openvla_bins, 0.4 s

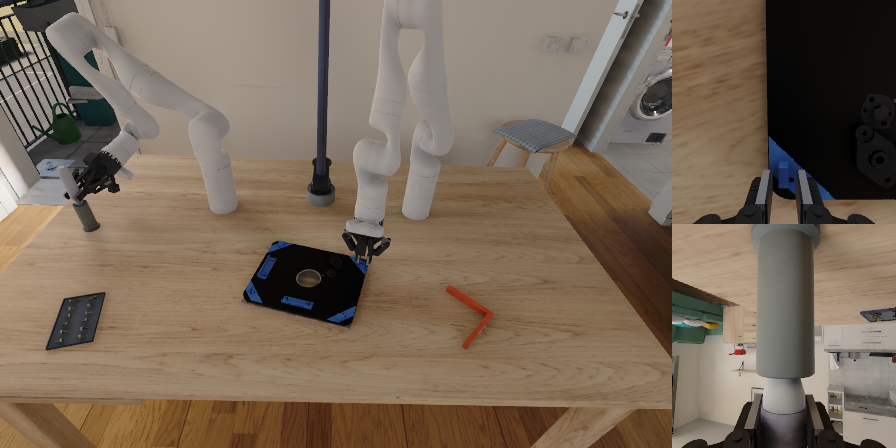R -762 -91 1085, -35 76 -55, 94 25 -25, 29. L 78 88 1022, -4 77 64, -97 -20 17, 18. Camera 783, 4 -77 -64

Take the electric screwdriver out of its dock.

130 93 98 128 128 128 0 114 86 79 129 134 131 173
